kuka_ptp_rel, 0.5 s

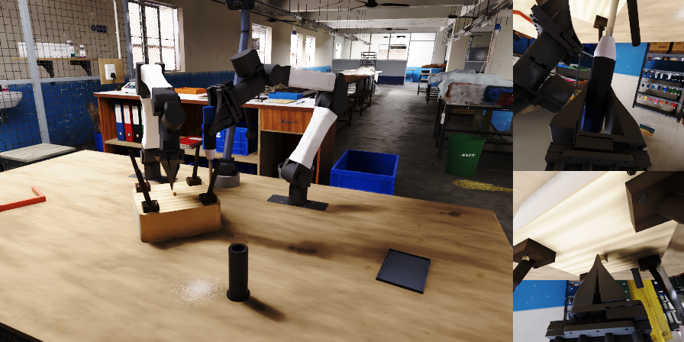R joints 49 12 97 43 98 15, 331 -6 860, 40 25 -88, -53 85 0, 0. L joints 35 -32 115 33 90 0, 322 122 1032, 75 -50 -44, 56 83 1, 33. Camera 1135 604 1220, -88 -37 -30, -39 92 2

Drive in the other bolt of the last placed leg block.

L: PTP_REL {A1 0.59, A2 0.22, A3 0.00, A4 -0.13, A5 0.87, A6 -0.13}
L: GRIP(23.2)
